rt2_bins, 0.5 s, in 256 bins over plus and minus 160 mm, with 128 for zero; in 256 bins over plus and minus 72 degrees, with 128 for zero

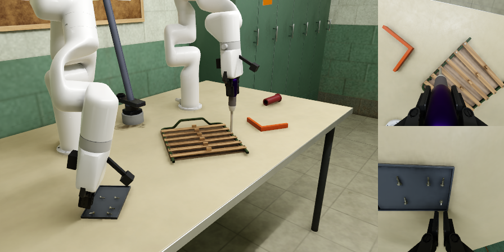R 471 -506 52, -17 -20 -96, 67 -74 4, 8. L 454 150 202, 10 1 -99, 17 -99 1, 36. Camera 1127 -812 512, -64 68 -37, 73 68 -2

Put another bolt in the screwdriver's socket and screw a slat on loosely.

0 128 128 128 128 128 128 229 128 129 123 128 128 128 255
